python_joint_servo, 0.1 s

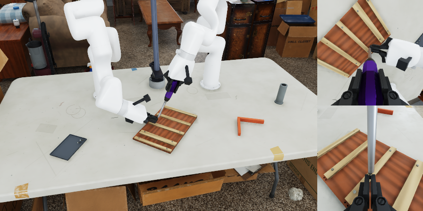R joints -13 17 22 141 81 52 -151, 431 -102 67, 0 85 -52, 100 0 0, 2. L joints 20 -4 17 125 24 47 30, 433 -8 237, 3 -37 -93, 15 -92 37, 27. Camera 1471 -266 861, -81 15 -56, 18 98 0
right.servo_j([-0.221, 0.297, 0.386, 2.454, 1.410, 0.913, -2.638])
right.gripper.move(0.002)
left.servo_j([0.340, -0.064, 0.293, 2.174, 0.422, 0.816, 0.530])
left.gripper.move(0.027)

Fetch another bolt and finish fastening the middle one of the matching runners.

right.servo_j([-0.222, 0.296, 0.386, 2.454, 1.410, 0.915, -2.638])
right.gripper.move(0.001)
left.servo_j([0.347, -0.063, 0.287, 2.177, 0.434, 0.810, 0.351])
left.gripper.move(0.002)
